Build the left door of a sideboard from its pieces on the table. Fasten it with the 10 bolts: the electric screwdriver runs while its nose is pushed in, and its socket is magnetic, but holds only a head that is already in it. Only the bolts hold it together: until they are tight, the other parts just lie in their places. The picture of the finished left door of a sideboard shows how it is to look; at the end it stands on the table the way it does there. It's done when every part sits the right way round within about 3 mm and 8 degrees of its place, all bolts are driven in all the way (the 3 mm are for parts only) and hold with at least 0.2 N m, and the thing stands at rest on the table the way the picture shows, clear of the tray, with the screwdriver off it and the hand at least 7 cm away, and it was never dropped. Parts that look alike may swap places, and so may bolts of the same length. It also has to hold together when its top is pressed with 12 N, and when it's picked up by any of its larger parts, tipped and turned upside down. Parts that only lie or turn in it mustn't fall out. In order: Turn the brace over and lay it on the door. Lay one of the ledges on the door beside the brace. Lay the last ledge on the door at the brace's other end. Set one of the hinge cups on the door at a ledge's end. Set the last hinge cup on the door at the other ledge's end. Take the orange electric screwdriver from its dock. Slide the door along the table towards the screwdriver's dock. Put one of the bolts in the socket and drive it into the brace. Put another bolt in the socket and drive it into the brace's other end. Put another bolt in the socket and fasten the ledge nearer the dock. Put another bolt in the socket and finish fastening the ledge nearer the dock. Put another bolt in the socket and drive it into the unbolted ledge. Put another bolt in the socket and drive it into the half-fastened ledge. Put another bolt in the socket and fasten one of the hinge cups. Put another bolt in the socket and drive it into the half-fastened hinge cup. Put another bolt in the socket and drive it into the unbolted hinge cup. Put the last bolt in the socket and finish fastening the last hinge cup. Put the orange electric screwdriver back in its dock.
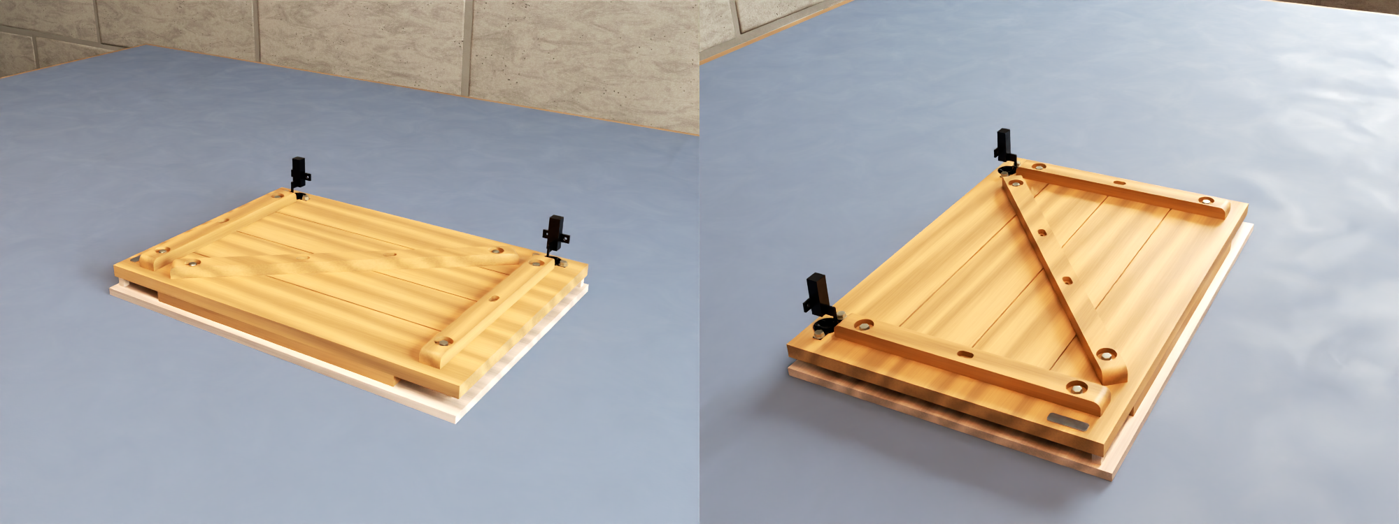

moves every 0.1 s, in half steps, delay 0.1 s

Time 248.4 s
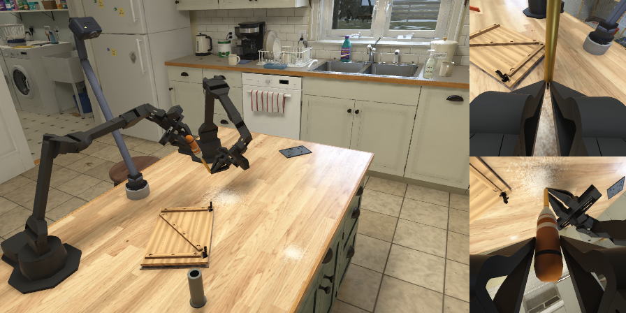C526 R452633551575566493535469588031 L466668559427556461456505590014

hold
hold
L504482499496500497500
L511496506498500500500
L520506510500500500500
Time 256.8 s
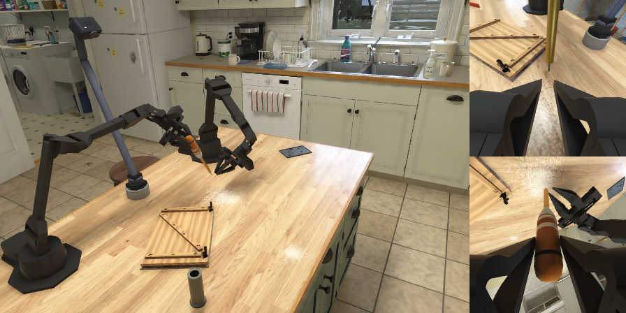C526 R452633551575566493535469588031 L471671562426556462456504590016

R497458493503496496500 L511484506497500493500
R495440487503492496500 L525476515495498487497
R492434480500486498500 L546476534494496478500
R491428476498484500500 L567480552493492472497
R482432468495480503500 L586490571496492471497
R473450462490476508500 L597498583498492469500
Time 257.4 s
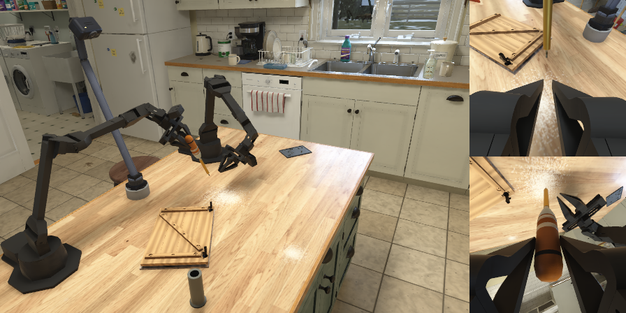C526 R451632549572569496529476593031 L478671568433563461455508589009

R464458458487470512500 L602500592502494470500
R458458457487466512500 L601500596502494470500
R452456456490462510500 L599500598504496470500
R448458455490460510500 L599498598506496471500
R444462454492460509500 L601496596506496469500
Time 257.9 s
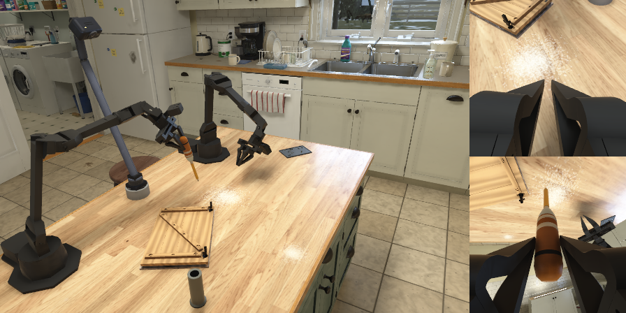C526 R444632543563578502507492599031 L498674587448576461454514588009

R443466452492460509500 L606492593507496467500
R443470452494460507500 L608488593507496465500
R443472452497462505500 L614486593507496465500
R446478454499464504500 L614494593509496467500
R447482459500466502500 L611506594512496472500
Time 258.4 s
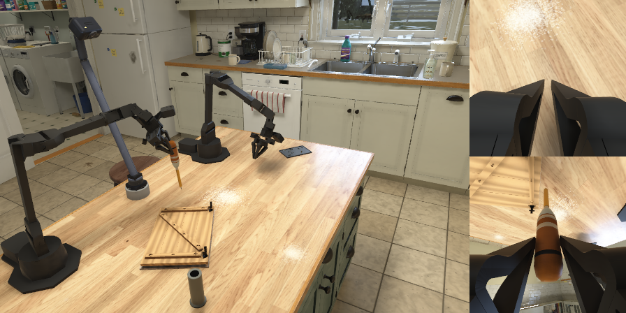C526 R434633534553584511478501598031 L518676606464587466455516588009

R449486461500466500500 L610514594515496475500
R450488463502466498500 L607514595517496477500
R456498465502466498500 L607508595517496475500
R466510467505468497500 L607504597517496475500
R477516471505478497500 L609504598517496475500
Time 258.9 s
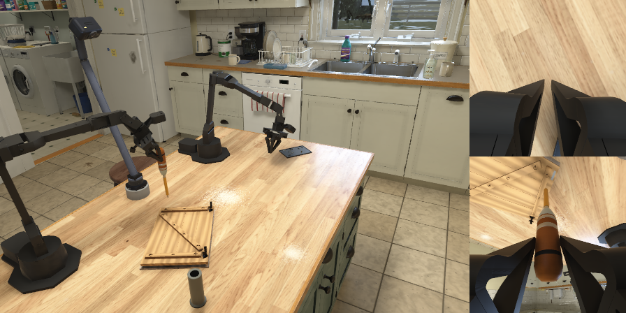C526 R424637526544587520454504589031 L538679626479595475455513588009

R484514476505488495500 L608506600517498477500
R489508482 L611510598519498477500
R493500482 L611516596520498480500
R497494485 L607520587520498480500
R498488489 L597524575520498482500
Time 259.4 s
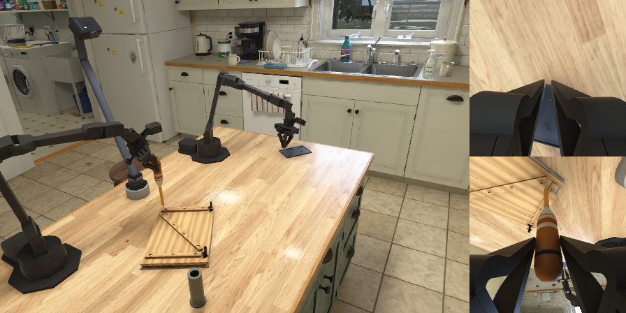C526 R421645522542588523447503585031 L557683646491599488455507589009

R497484493 L580526559518498483500
R497480495 L561530543515498487500
R499478496 L539526528512498490500
R501478494 L519520518
L510510510505500495500
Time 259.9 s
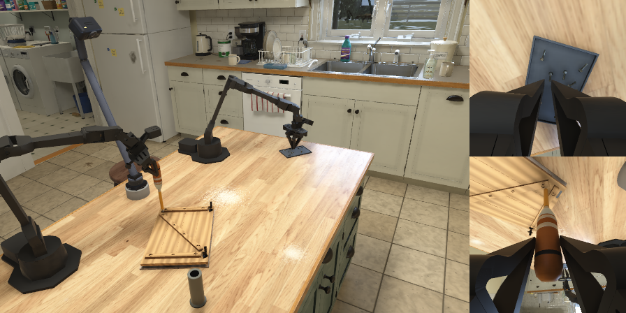C526 R421647520542588523447503585031 L569691656497600499454499589009

hold
hold
hold
hold
hold
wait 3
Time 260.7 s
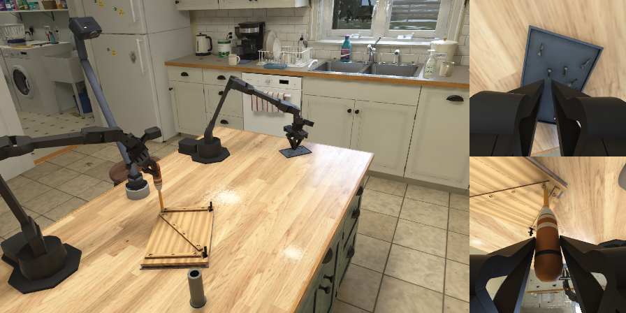C526 R421647520542588523447503585031 L569692657499600501454499589009

hold
hold
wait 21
R500474498 L500498498
R499478494 L499502494498502498500
R500482492 L495506493498504498500
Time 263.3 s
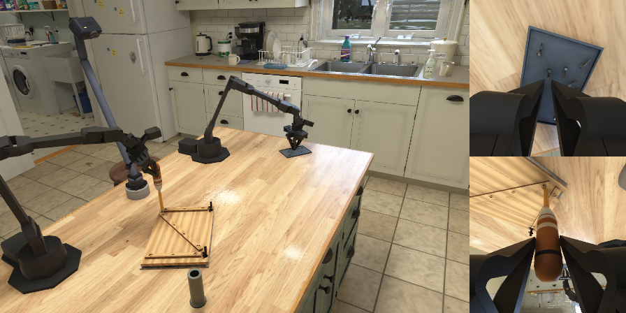C526 R421647520542588523447503585031 L569693657498600501454499589009

R500482490 L494510491
R500482492 L495510493
L497508493
R500480498 L501506496500502500500
R500480498 L500506498
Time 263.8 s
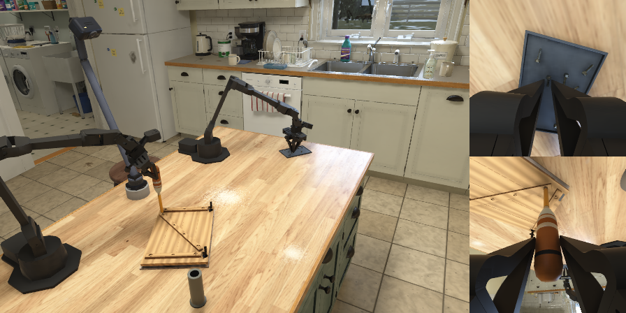C526 R421649518542588523447503585031 L568696656498600500455499589009

R500480498 L500506498
R502480500 L502504498
R502480500 L502504498498502498497
R502482500
R500484500 L499504504500500498497
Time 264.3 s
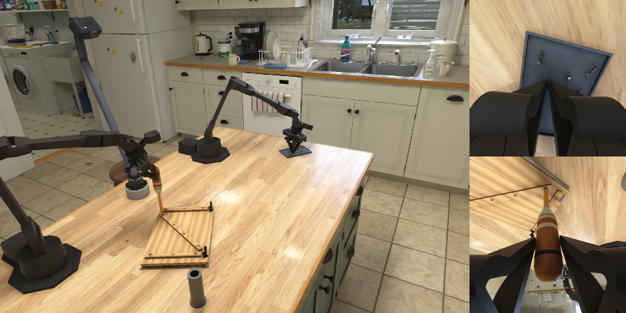C526 R421650518542588523447503585031 L568697656498600500456499590003

R502484500
R502486500 L499502504
R504486501 L499502504500500500507
R504488501
R504490501
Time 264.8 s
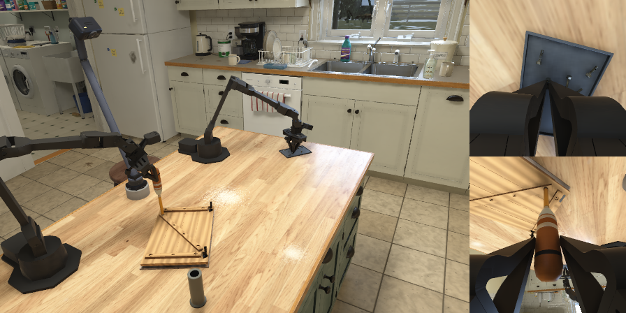C526 R421651518542587524447503585031 L568697656499600500457500590003

R504490501
R504490503
hold
hold
hold
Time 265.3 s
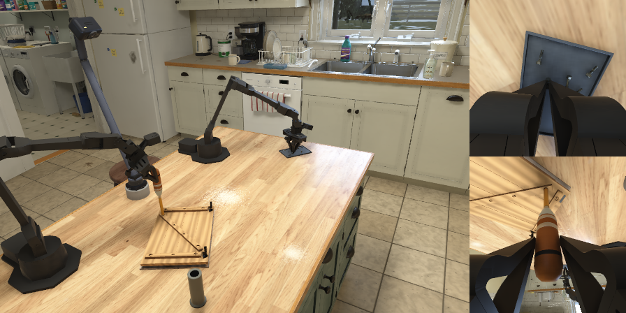C526 R421652518543587524447503585031 L568697656499600500457500590003

hold
hold
hold
hold
hold
hold
hold
hold
hold
R504486503
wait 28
R504490503503500496500
R504496503502500498500
R502502502500500500500
R500510502500500502500
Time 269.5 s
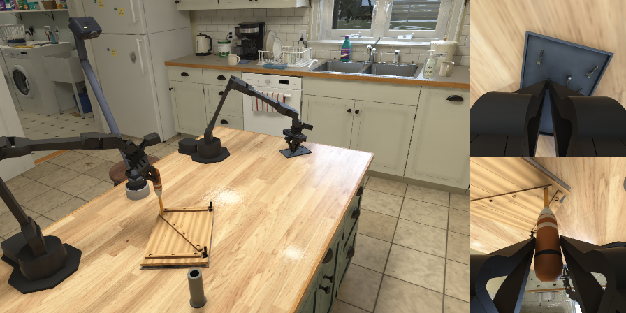C526 R421652518543587524447503585031 L568697656499600500457500590003

R500514500499500504500
R498514500
R498514500499500504500
hold
hold
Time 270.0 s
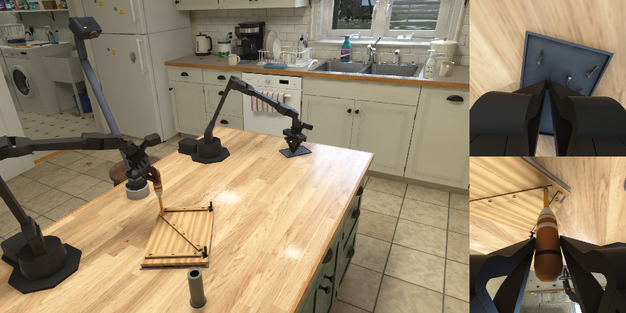C526 R421653518542588524447503584031 L568697656499600500457500590003

hold
hold
R496510499
hold
hold
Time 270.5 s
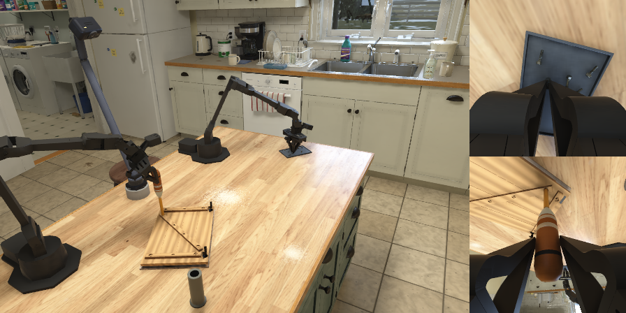C526 R421653518542588524446503584031 L568697656499600500457500590003

R494510499
hold
hold
R494512499497502504500
hold
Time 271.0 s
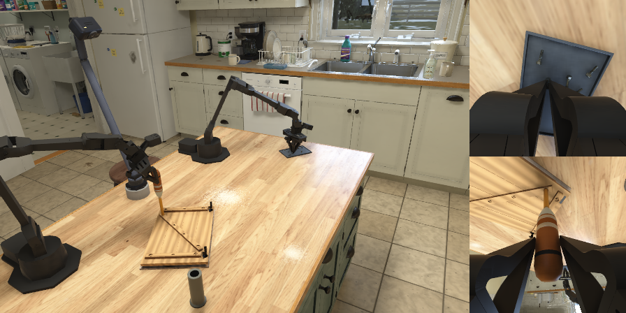C526 R421653518542588524446503584031 L568697656499600500457500590003

hold
R496512499
hold
hold
hold
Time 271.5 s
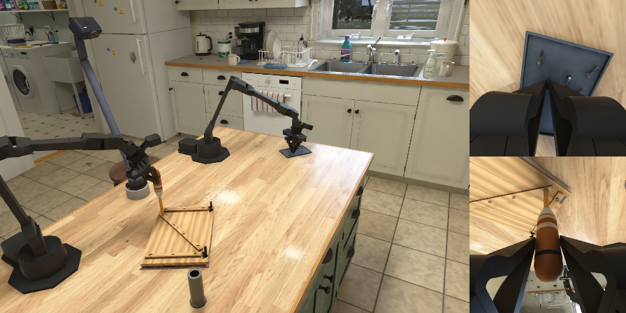C526 R421653518542588523447503585031 L568697656499600500457500590003

R498496500500500500500
R498480500503500496500
R500474500505500495500
hold
hold
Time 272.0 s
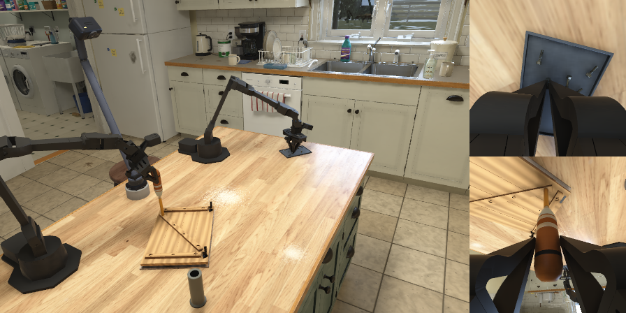C526 R421653518542587524447503585031 L568697656499600500457500590003

R500480502503500495500
hold
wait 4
R500482502503500496500
R500494500502500498500
R500506498500500502500
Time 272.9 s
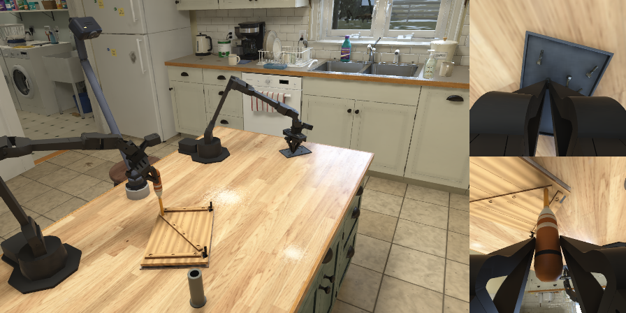C526 R421653518542587524447503585031 L568697656499600500457500590003

R498512498499500504500
R496516497499500506500
R496516497
hold
R496514499
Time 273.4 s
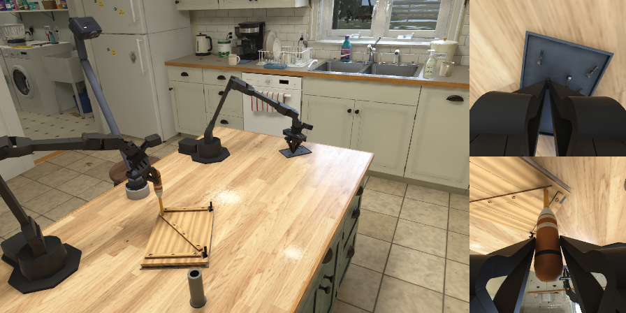C526 R421653518542588524447502585031 L568697656499600500457500590003

R496514499497502504500
R494512499
hold
R494512499
hold
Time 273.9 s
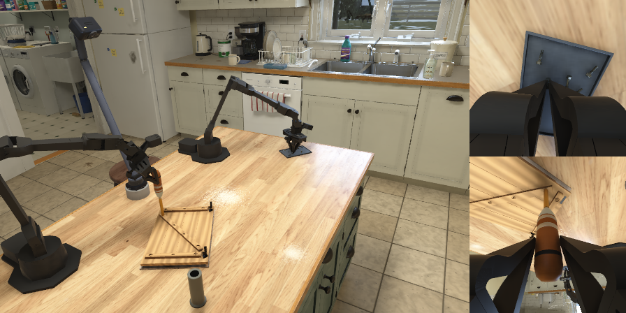C526 R421653518542588523447502585031 L568697656499600500457500590003

hold
R494514499
hold
hold
R494514499
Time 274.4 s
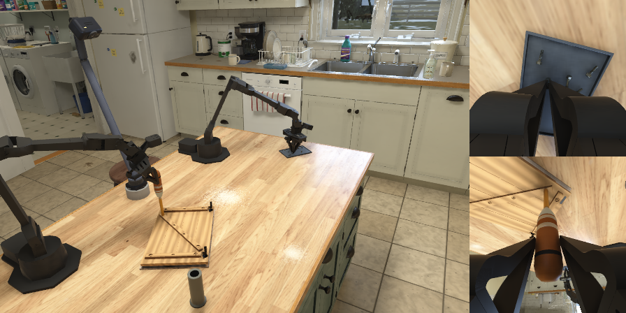C526 R421654518542588523447503585031 L568697656499600500457500590003

hold
hold
hold
hold
hold
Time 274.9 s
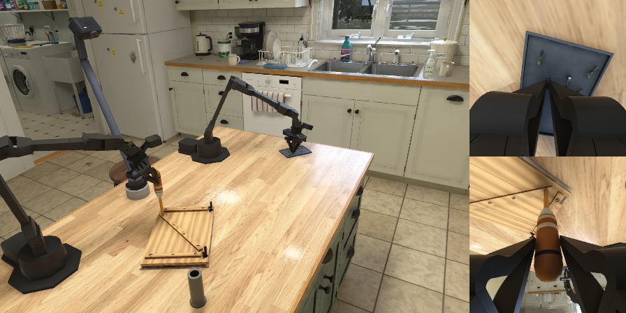C526 R421654518542588523447503585031 L568697656499600500457500590003

hold
hold
hold
R495512495499504506500
R495512497499502506500
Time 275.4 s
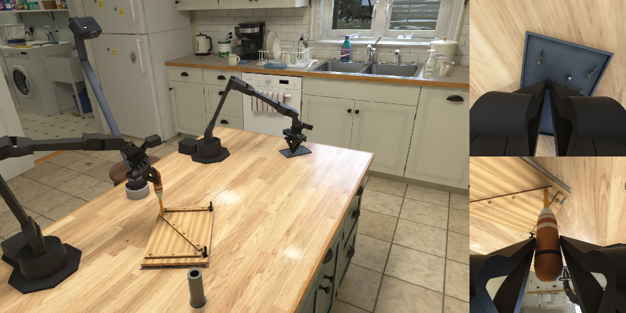C526 R421654518542588523447503585031 L568697656499600500457500590003

hold
hold
hold
hold
hold
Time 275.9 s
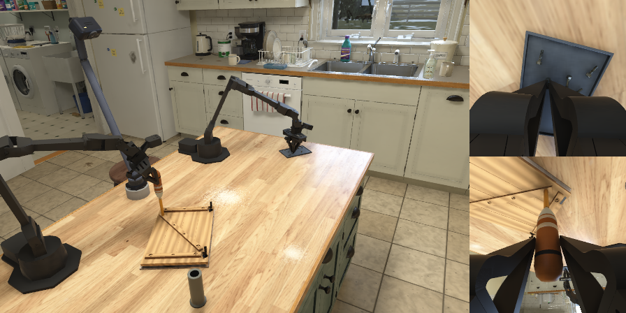C526 R421654518542588523447503585031 L568697656499600500457500590003

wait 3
R498502500500500502500
R504488503502500498500
R507474504505500495500
R508462500506502493500
R506458501506500491500
R503462507
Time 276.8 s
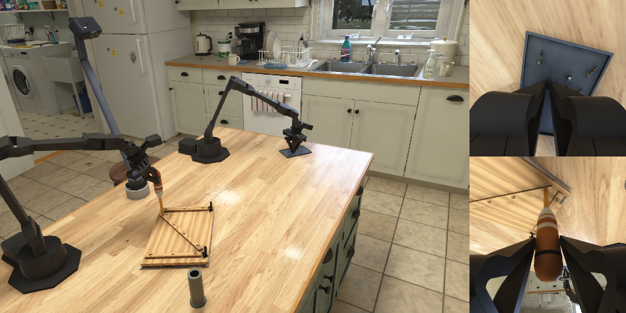C526 R421653518542588524447503585031 L568697656499600500457500590003

R503460507
R506460501
hold
R505458507
R505456507
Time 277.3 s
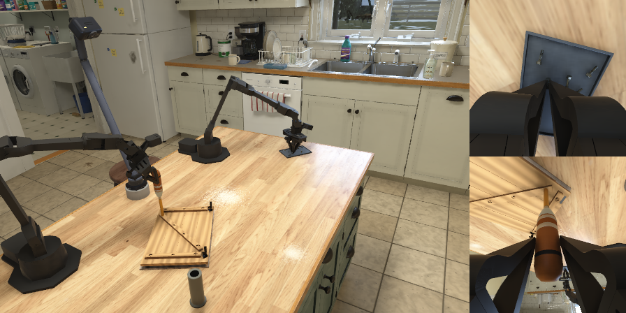C526 R421653518541588523446503584031 L568697656499600500457500590003

R507454506
R507450504
R509446504
R507446504
hold
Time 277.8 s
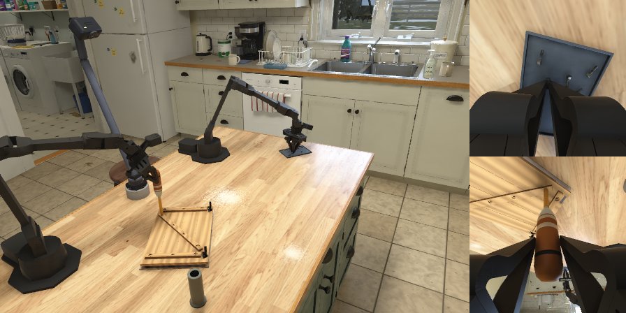C526 R421653518541588523446503584031 L568697656499600500457500590003

hold
hold
hold
hold
hold
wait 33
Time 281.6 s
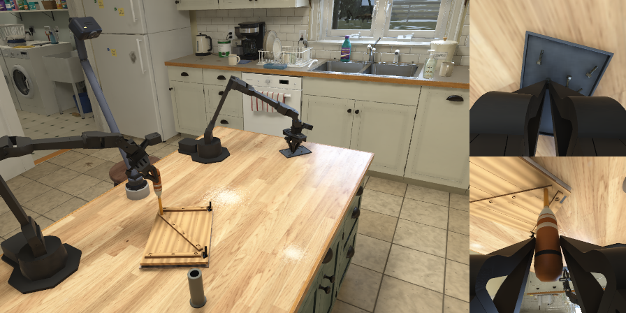C526 R421652518541588523446503584031 L568697656499600500457500590003

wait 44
R507458504
R505472503508502491500
R503488505505502495500
R503496507
R500498510505500497500
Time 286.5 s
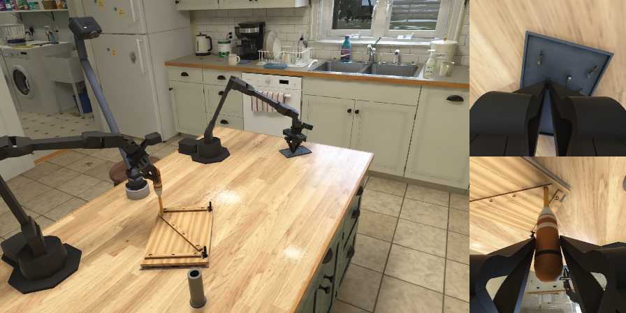C526 R421652518541588523447502585031 L568697656499600500457500590003

R501498506
R506496499503500496500
R507496495
hold
R502496500
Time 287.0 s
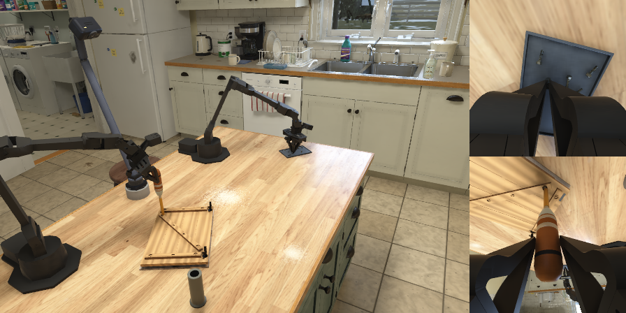C526 R421652518542587524447502585031 L568697656499600500457500590003

R499496506500498498500
R496494507
hold
R501484504503500496500
R506470499505502495500
R509466498506502493500
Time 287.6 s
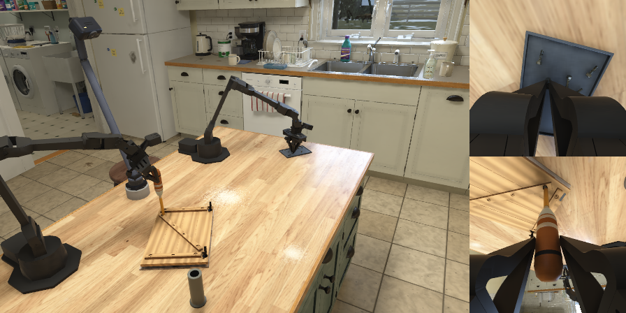C526 R421652519542587524447502585031 L568697656499600500457500590003

hold
R505466505
R500464512506498493500
R499464514
hold
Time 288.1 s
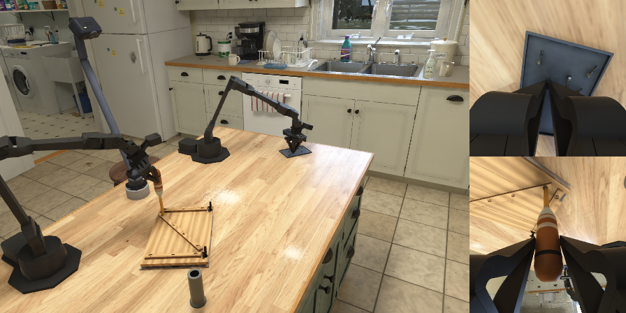C526 R421652519542588524447502585031 L568697656499600500457500590003

R503464505
R506462499
R509460498
R509458498506502491500
R508456500
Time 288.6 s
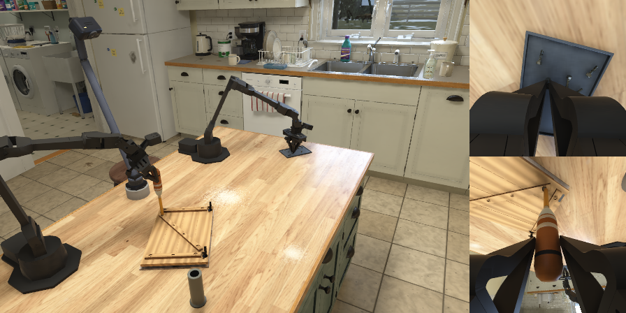C526 R421652518541588524447502585031 L568697656499600500457500590003

R508454502
hold
hold
hold
hold
hold
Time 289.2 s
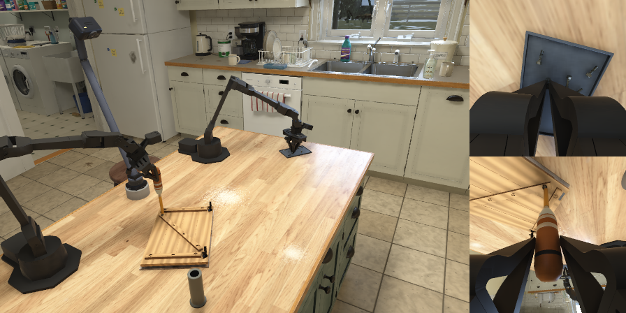C526 R421651519542588524447502585031 L568697656499600500457500590003

hold
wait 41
R506464501 L499500504
R504456503 L506472501498498498500
R503444505506502491500 L507442495495498493500
R508432510509500487500 L485432472488498498500
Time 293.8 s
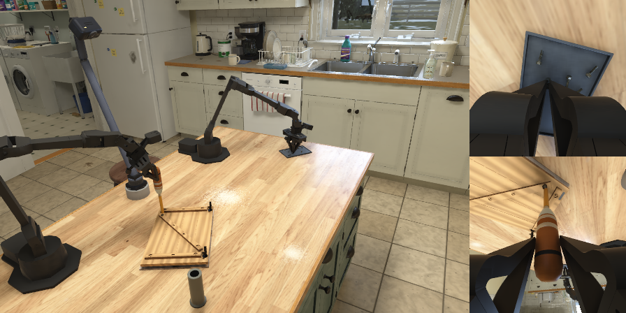C526 R421650518542588524448501585031 L567696656497600499456499590003

R514424519509498484500 L462428447482498500500
R526432532510496480500 L432440423476496505500
R536442542508496479500 L411454406477494512500
R547448550511496478500 L404460399477492514500
R556450556511496478500 L404460399478492516500
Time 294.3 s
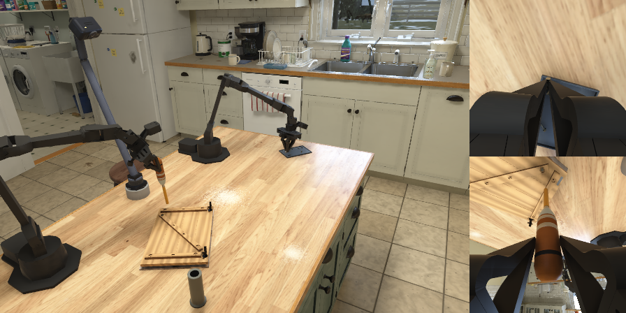C526 R425642524548583528446503584031 L554689642490599486452508587003

R561444559511494476500 L402464398478492516500
R563442564511494476500 L400468398480492518500
R560444565511494476500 L398468398482494519500
R558444565513494474500 L398466398483494521500
R560444565513494474500 L398466400483494521500
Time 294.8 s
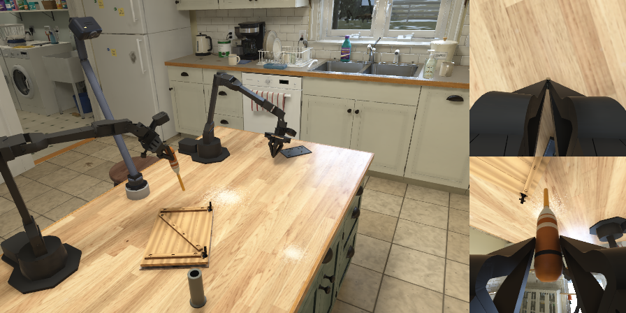C526 R436636535556575534444505582031 L534686622476593473446510583003

R562444566511494474500 L396466401483494523500
R561448563511494476500 L396468401485494523500
R555452558511494476500 L398468402487496526500
R548458553513494478500 L400466398489496526500
R542462545510494480500 L401464396488496528500
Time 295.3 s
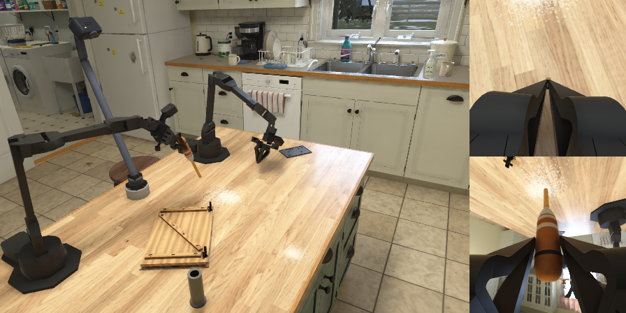C526 R447632547564566540441508581031 L513683602460585465440505580003

R534464535510496482500 L396470399492496531500
R525466528510496482500 L391482402495496534500
R514476519 L391484402497498536500
R508488512506498491500 L394482401497498534500
R503496507503498495500 L396474401497498534500
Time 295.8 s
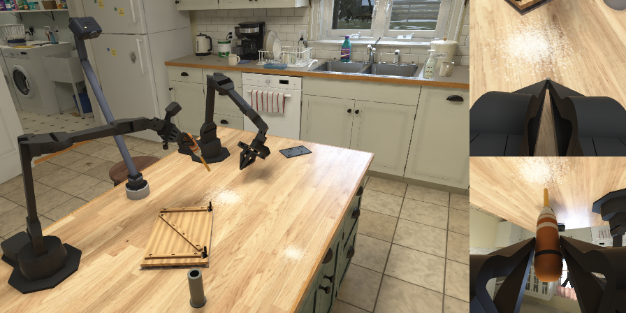C526 R452632551567560543440509580031 L494680584445574461438495578003

R501496504 L398468400498498532500
L401468406499498533500
R503482505 L407468416500500531500
R503480505 L426456432498500522500
R503478505506498493500 L447444448493500513500
